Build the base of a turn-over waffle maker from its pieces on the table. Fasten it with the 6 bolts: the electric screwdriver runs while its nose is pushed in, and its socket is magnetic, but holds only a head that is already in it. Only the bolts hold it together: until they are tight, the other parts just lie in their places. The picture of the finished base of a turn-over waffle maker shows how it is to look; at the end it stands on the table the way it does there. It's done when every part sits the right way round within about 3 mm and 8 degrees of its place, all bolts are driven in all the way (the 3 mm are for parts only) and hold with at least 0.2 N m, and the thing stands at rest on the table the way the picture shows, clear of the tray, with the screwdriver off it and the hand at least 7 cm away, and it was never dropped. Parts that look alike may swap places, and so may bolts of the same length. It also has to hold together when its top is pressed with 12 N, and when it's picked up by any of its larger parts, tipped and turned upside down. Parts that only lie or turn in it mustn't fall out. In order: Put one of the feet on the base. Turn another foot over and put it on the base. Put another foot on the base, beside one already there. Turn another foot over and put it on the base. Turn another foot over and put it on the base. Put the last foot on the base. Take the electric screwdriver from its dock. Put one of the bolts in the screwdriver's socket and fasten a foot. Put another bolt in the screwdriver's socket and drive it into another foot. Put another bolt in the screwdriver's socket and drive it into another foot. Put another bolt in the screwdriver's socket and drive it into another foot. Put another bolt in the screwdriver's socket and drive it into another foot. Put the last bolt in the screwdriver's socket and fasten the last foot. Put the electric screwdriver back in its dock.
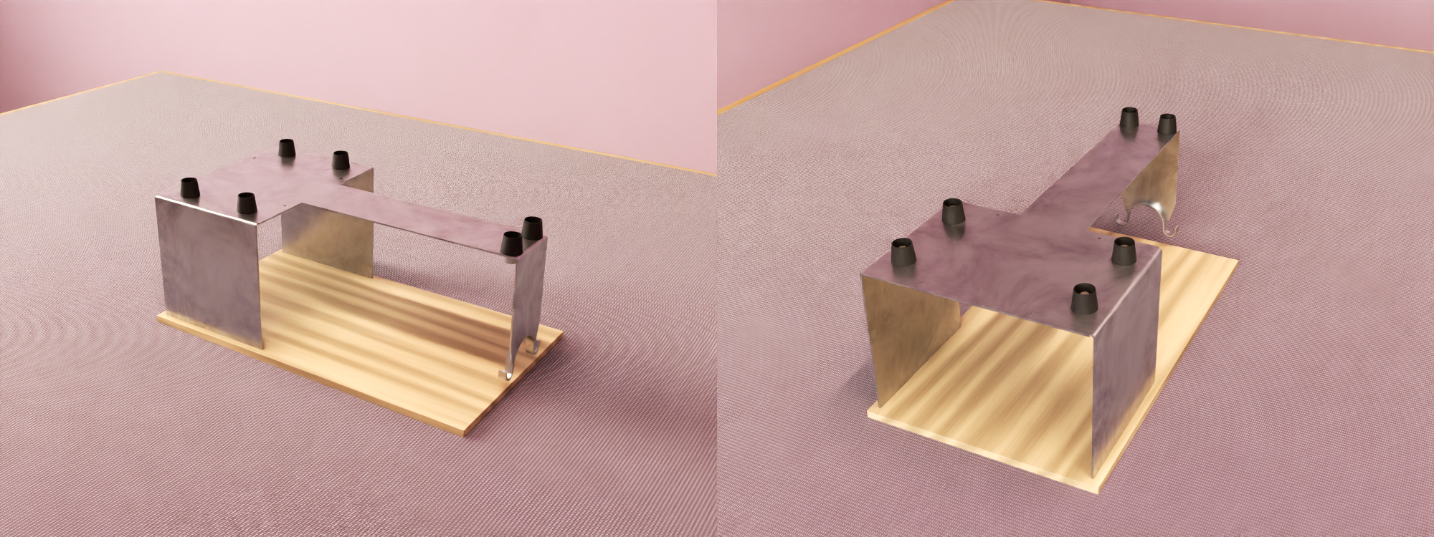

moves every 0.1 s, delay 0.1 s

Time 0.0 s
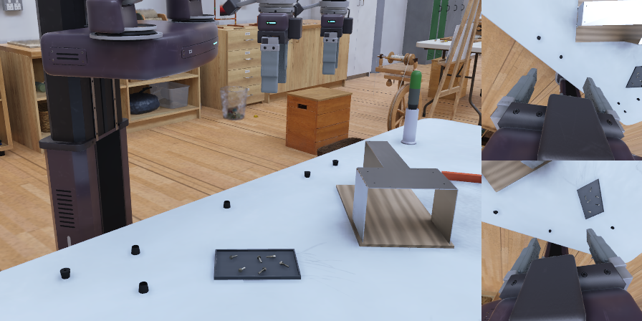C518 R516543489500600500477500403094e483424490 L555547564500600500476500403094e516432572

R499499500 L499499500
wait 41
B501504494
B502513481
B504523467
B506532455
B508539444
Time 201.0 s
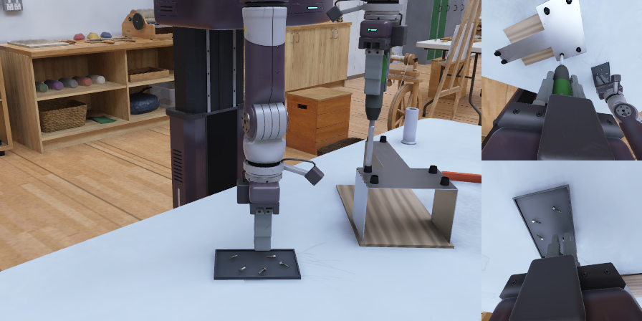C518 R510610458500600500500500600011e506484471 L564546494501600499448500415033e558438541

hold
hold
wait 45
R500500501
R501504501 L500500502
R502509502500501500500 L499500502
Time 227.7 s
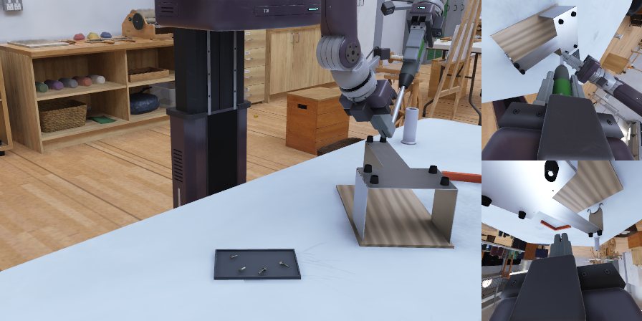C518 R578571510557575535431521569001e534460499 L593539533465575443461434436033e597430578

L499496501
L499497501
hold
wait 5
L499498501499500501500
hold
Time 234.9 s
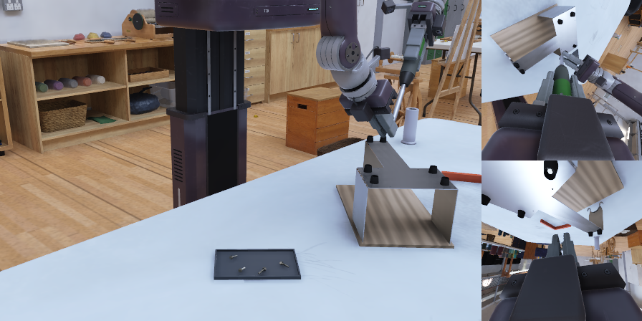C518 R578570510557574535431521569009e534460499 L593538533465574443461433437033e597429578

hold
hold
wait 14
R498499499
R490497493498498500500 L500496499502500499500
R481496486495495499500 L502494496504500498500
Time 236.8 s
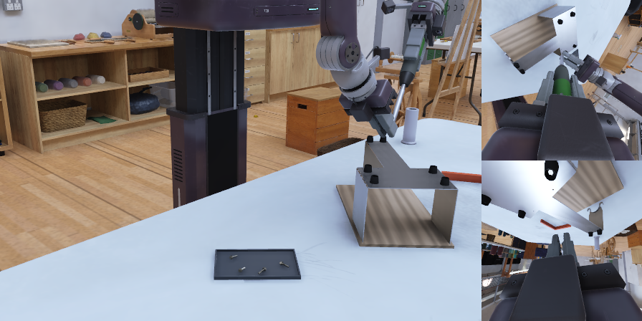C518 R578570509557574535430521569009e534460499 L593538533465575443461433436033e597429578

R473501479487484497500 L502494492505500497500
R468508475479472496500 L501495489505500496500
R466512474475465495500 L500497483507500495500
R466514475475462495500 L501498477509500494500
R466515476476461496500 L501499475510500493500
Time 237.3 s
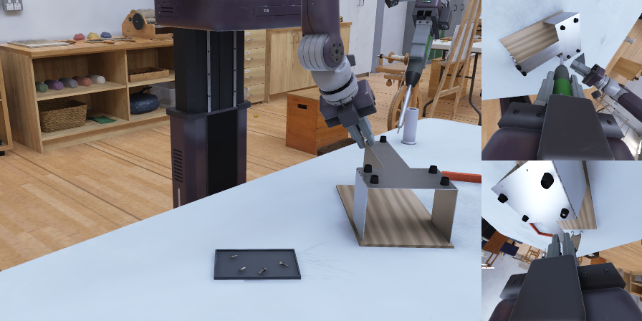C518 R562573498548581533412542523009e525459492 L595537527472584453457445429032e592425574

R467515476477461496500 L501499475510500493500
R467514476479460496500 L501499476510500494500
R467513475480459497500 L502498475509499494500
R467513475482458498500 L501498475509499493500
R467513475483457498500 L501498475509500493500
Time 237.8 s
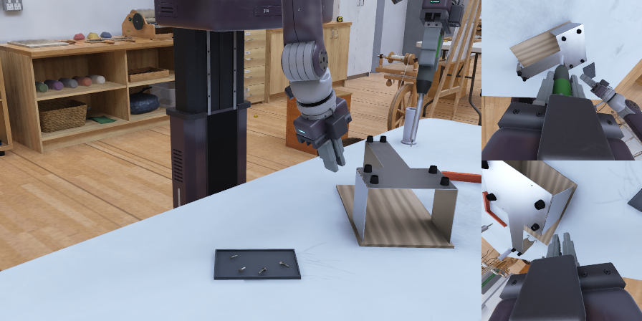C518 R544581484532590529430543442009e516462486 L596537512483594470451466420032e584425563

R466513475485457499500 L501498475510500494500
R466512475486457499500 L502498476510499494500
R467513476488456499500 L502498476509499493500
R467513476490455500500 L502500478509500493500
R467513476491455501500 L502501482507500494500
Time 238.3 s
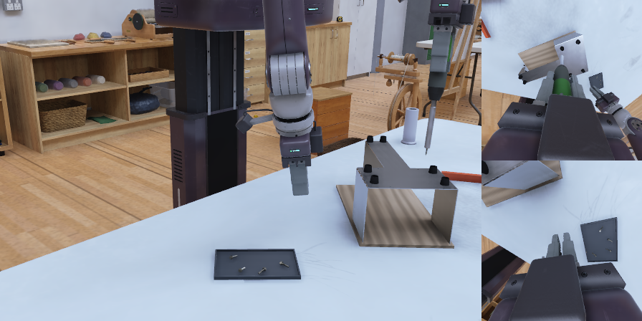C518 R526589470513596524499524403009e509468480 L596537498496599489448489415032e578431552

R468513476492455501500 L502503488506500496500
R468514475493455501500 L500504492504500497500
R467517475492457501500 L500505496502500498500
R469524474488464499500 L500502499
R474530476485472496500 L500499501500500500500
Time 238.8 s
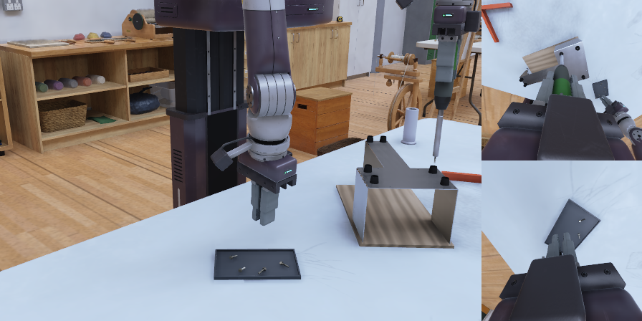C518 R508598456497599514571512430009e503476476 L597540492502600498448500415033e575440545

R483528485488483496500
R492523494493493498500
R498513498
hold
hold
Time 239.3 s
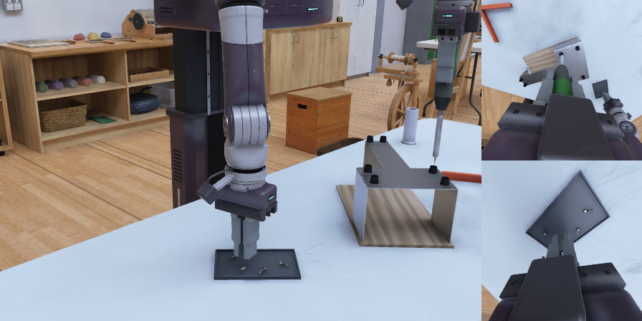C518 R502609450500600501584500446009e497487476 L597540492502600498448500415033e575441545

hold
hold
hold
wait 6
L499499502
L499501503
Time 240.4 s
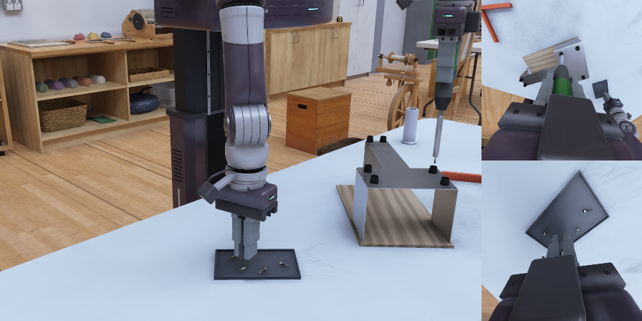C518 R502609450500600500584500446009e497487476 L597540492502600498448500415033e575441545

L500503503
L500504503
L500504502
L499503502
L499502502
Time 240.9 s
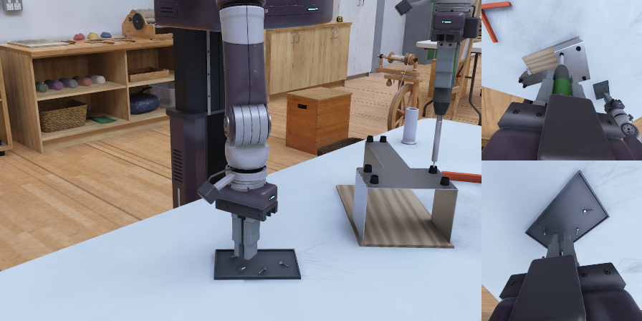C518 R502609450500600500584500446009e497487476 L597543492502600499448500415033e576442544

L500501502
L500500501
hold
hold
hold
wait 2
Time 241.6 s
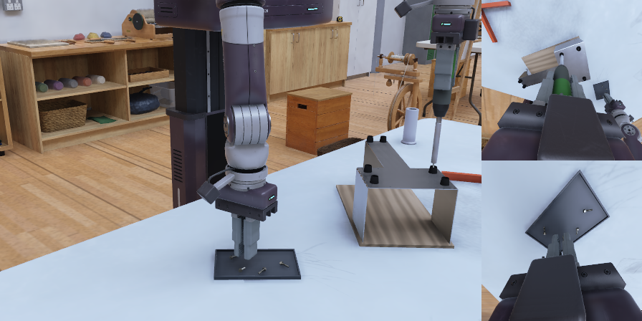C518 R502609450500600500584500446009e497487476 L596543492502600499448500415033e576443544

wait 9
L500499502
L500497502
hold
hold
L500498501
L500500501
hold
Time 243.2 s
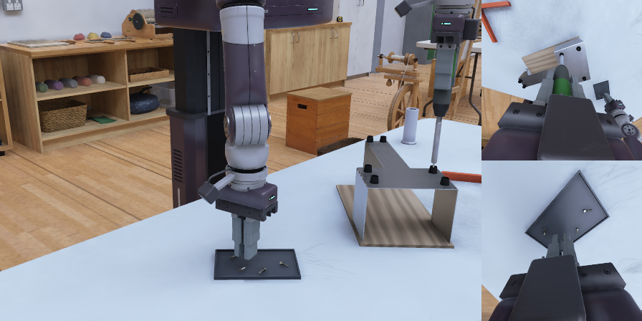C518 R502609450500600500584500446009e497487476 L596543492502600498448500415033e576442544

hold
hold
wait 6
L500499502
L500497502
hold
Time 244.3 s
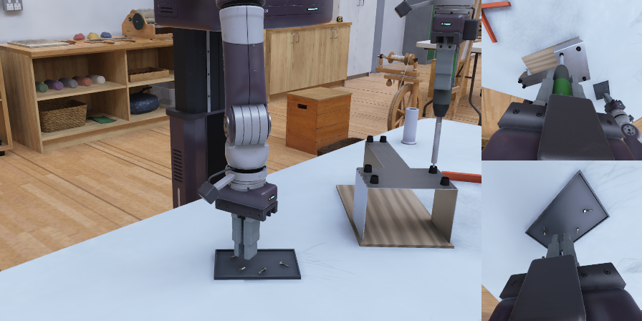C518 R502609450500600500584500446009e497487476 L596543492502600498448499415033e576443544

hold
L500499502
L500500502
L500500502
hold
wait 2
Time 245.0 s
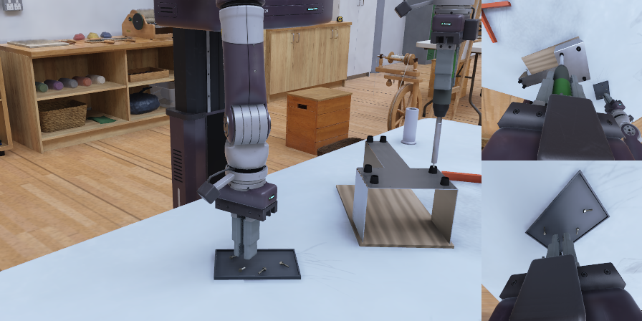C518 R502609450500600500584500446009e497487476 L597543492502600498448499415033e576443544

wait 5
L500499502
L500497502
hold
hold
L500498502
L500499502
L500500502
hold
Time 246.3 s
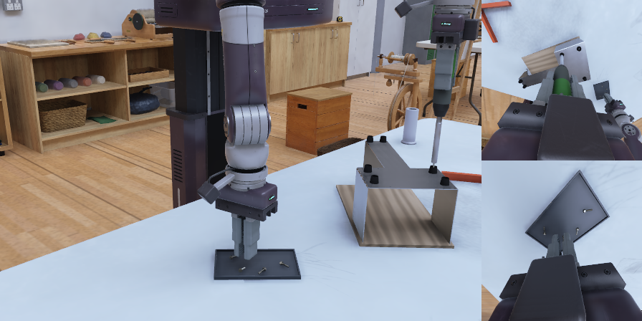C518 R502609450500600500584500446009e497487476 L597543493502600498448500415033e576442544

hold
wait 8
L499499501
L499500501
L500501502
L500501502
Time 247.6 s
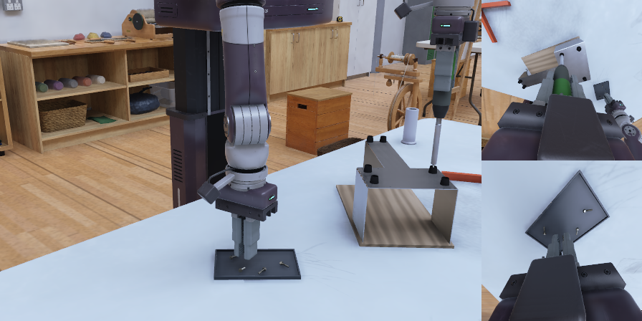C518 R502609450500600500584500446009e497487476 L596544492502600498448500415033e576443544

hold
L500500501
L500500502
L499500502
hold
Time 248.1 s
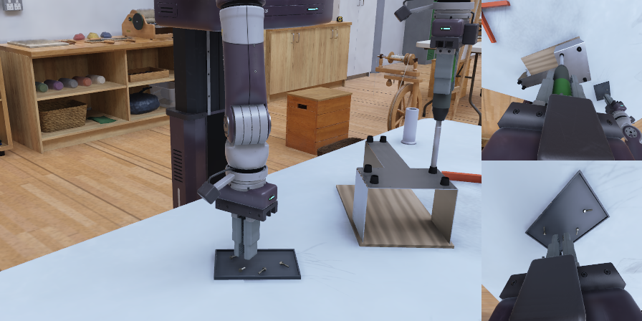C518 R502609450500600500584500446009e497487476 L596545493502600498448500415033e576444544

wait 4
L500499502
hold
hold
hold
L501499502
L502499502
L502499502
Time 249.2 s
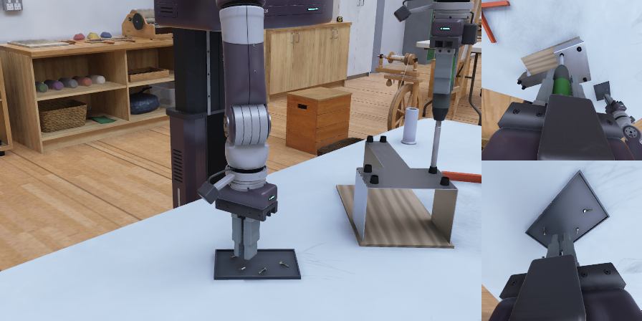C518 R502609450500600500584500446009e497487476 L596545493502600498448499415033e576444544

L502499502
hold
L500499500
L498499500
L497498501
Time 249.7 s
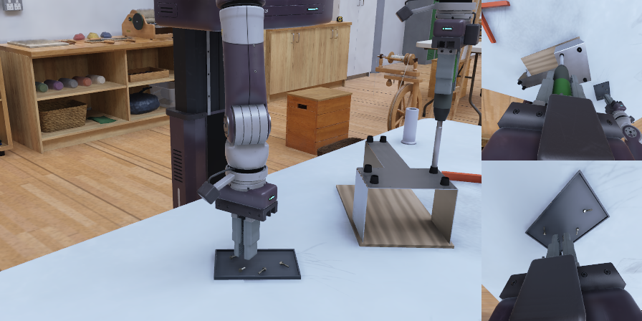C518 R502609450500600500584500446009e497487476 L597546493501600498448499415033e576444544

hold
L499499503
L500499504
L501499504
hold
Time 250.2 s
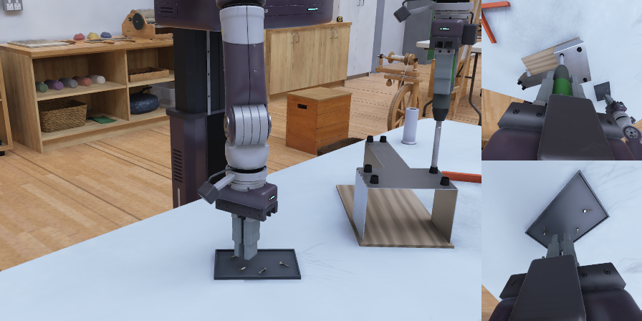C518 R502609450500600500584500446009e497487476 L597546493502600498448499415033e576443544

L502499502
L501499501
L499499501
hold
hold
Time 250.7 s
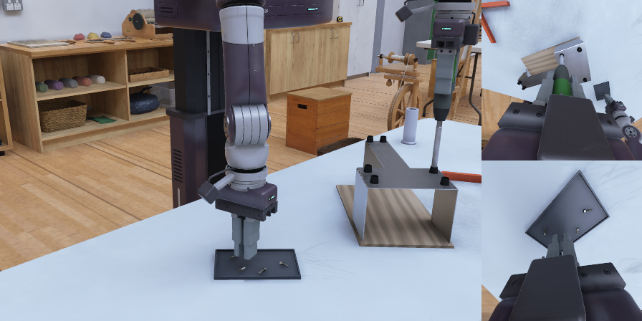C518 R502609450500600500584500446009e497487476 L597546493502600498448499415033e576444544

hold
hold
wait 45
R500500501
R500504500499498500500 L500499501
R499508500 L500500501
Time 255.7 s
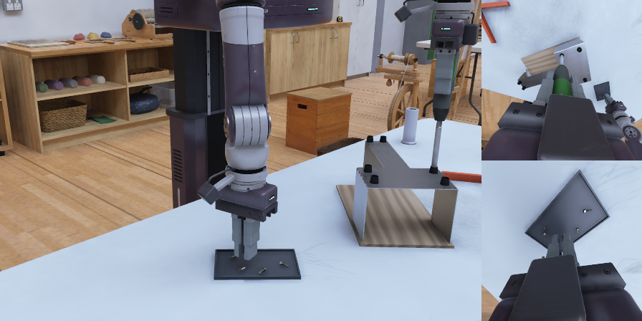C518 R502610450500600500584500446009e497487476 L597546493502600498448499415033e576444544

R499509500500498500500 L500501502
R500508500 L500502502
R500505501 L500503502
R500503501 L500503502
R500502501 L500503502
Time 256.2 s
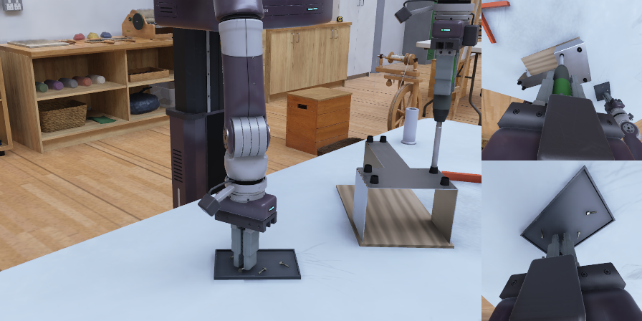C518 R502614450500600500586500448009e497492476 L597546493502600498448500415033e576444543

R500501501
hold
hold
hold
hold
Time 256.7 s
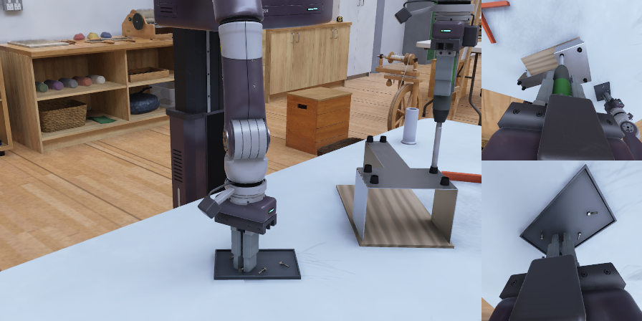C518 R502615450500600500586500448009e497493476 L597546493502600498448500415033e576445543

L500502502
hold
hold
hold
hold
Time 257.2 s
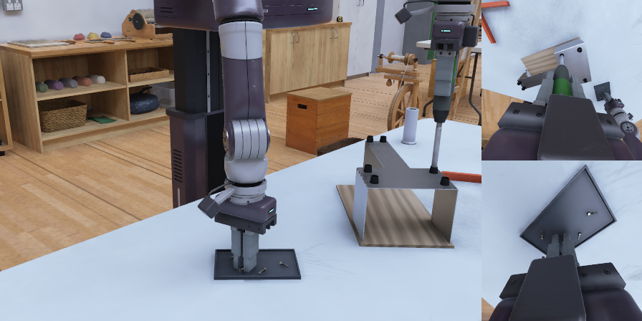C518 R502615450500600500586500448009e497493476 L597546493502600498448500415033e576445543

hold
hold
hold
hold
hold
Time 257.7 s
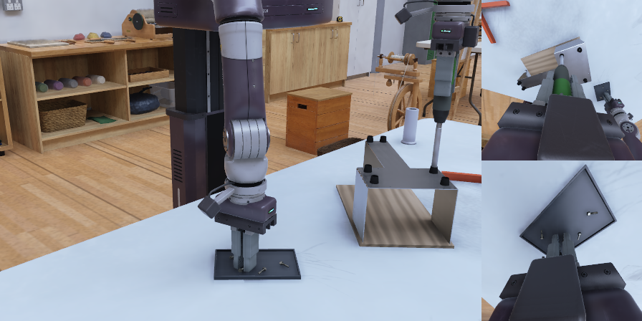C518 R502615450500600500586500448009e497493476 L597546493502600498448500415033e576445543

hold
hold
hold
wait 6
R500499501500500500497
L500502502
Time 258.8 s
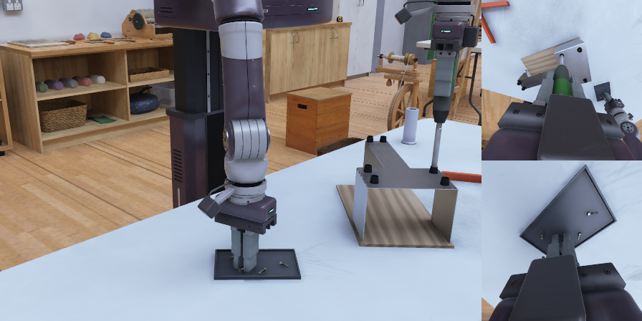C518 R502615450500600500586500448009e497493476 L597547493502600498448500415033e576445543

L500503502
R500499501500500500497 L500503502
L500503502
hold
hold
